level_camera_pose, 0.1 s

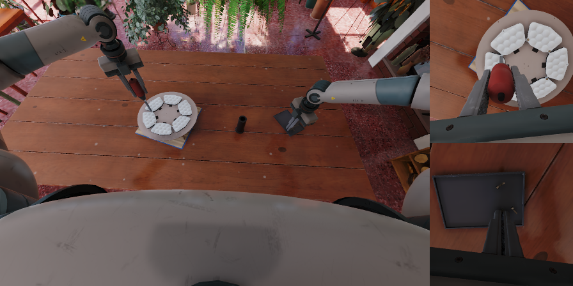R 396 701 424, 0 100 0, 29 0 -96, 2. L -326 504 487, 0 100 0, 89 0 45, 36. Base. Camera 716, 0 90 43, 100 0 0
R599675356500600500529500404002 L418626372500600500589500545036 B500500500

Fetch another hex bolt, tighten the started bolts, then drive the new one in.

R599675356500600500529500404000 L418626372500600500589500545000
